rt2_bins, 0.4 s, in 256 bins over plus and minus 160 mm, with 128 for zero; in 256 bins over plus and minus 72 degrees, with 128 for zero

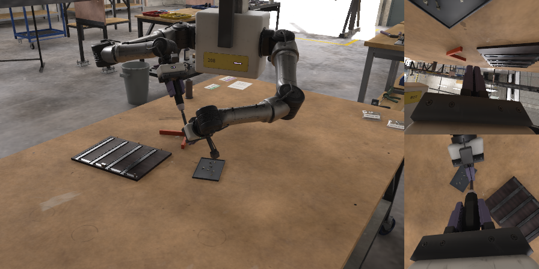R 477 -64 260, 38 45 -81, 76 -64 0, 27. L 553 24 119, -46 -54 -71, 77 -64 -1, 2. Base. Camera 1660 472 705, -85 -31 -43, -35 94 2

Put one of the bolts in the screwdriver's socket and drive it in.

0 128 128 128 128 128 128 255 127 127 131 132 124 128 255 128 128 128
